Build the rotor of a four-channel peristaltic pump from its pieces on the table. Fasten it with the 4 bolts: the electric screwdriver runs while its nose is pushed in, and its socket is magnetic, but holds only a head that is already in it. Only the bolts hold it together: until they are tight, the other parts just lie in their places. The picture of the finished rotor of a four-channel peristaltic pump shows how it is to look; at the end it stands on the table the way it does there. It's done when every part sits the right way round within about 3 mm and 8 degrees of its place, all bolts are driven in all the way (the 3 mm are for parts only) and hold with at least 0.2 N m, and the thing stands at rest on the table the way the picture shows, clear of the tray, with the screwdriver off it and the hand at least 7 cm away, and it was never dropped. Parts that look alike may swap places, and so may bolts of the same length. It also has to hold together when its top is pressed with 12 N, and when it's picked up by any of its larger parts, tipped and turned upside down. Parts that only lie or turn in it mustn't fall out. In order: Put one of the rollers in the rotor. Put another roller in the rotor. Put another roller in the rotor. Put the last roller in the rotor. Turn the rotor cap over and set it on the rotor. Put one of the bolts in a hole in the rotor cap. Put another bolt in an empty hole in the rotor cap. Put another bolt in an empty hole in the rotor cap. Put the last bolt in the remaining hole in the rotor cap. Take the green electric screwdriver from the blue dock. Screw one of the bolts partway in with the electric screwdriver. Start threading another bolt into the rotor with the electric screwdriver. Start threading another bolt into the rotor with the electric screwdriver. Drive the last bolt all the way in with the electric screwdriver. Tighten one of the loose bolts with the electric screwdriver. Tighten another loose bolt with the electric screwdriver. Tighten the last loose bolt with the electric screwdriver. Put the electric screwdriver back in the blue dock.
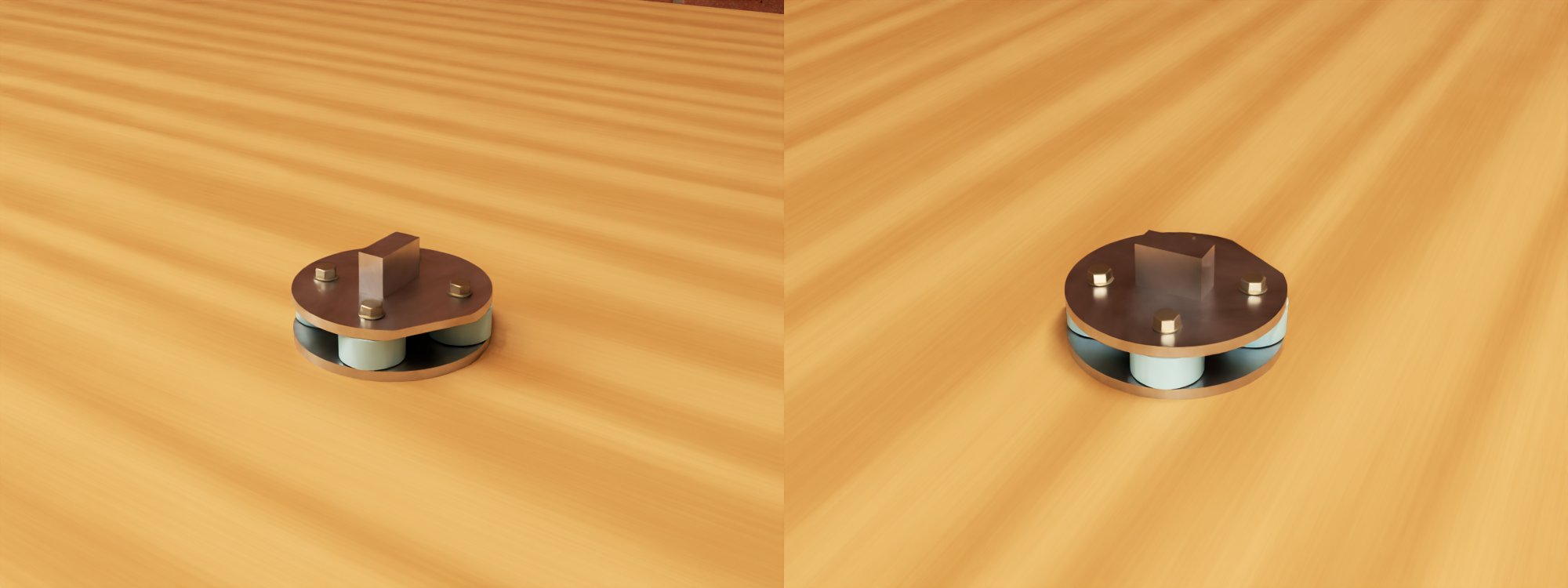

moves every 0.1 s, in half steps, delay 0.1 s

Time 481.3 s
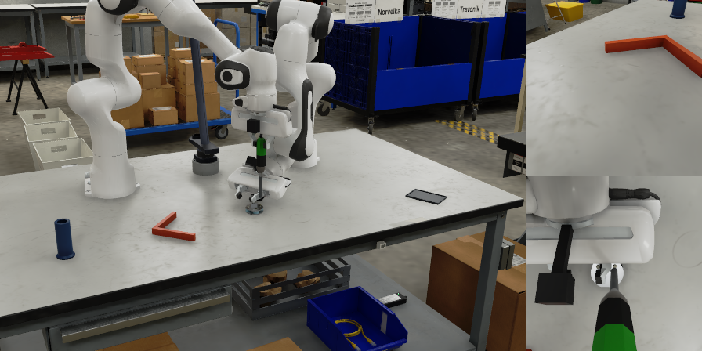C520 R500636688500600500583500445027e399528716 L487680691449534421416501555040e529547751

hold
hold
hold
hold
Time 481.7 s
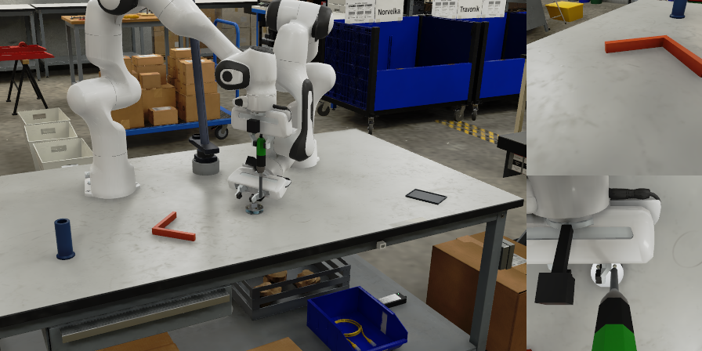C520 R500636688500600500583500445027e399528716 L487680691449534421416501555040e529547751

hold
hold
hold
hold
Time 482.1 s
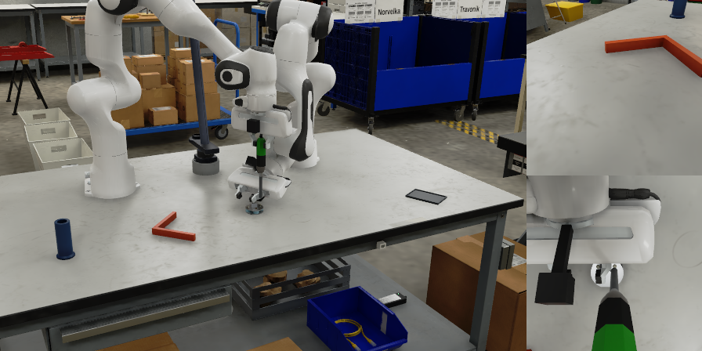C520 R500636688500600500583500445027e399528716 L487680691449534421416501555040e529547751

hold
hold
hold
hold
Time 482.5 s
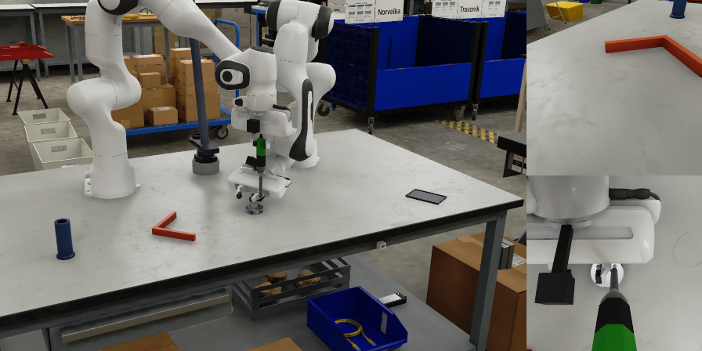C520 R500636688500600500583500445027e399528716 L487680691449534421416501555040e529547751

hold
hold
hold
hold
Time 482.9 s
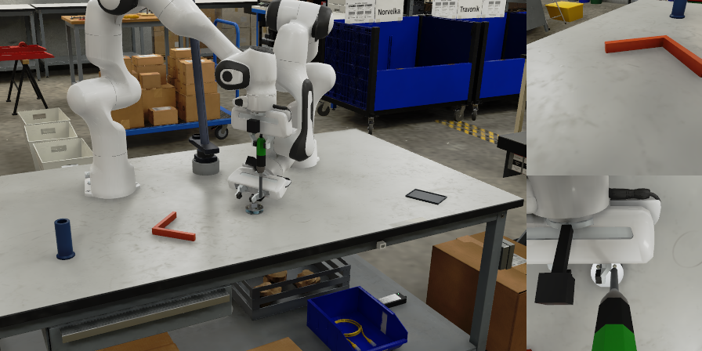C520 R500636688500600500583500445027e399528716 L487680691449534421416501555040e529547751

hold
hold
hold
hold
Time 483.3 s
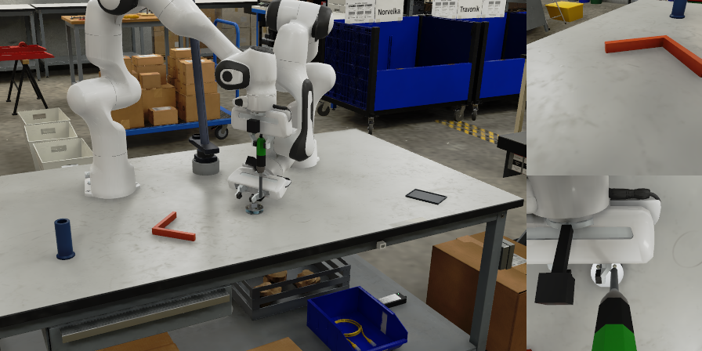C520 R500636688500600500583500445027e399528716 L487680691449534421416501555040e529547751

hold
hold
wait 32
R501502498
R499510497
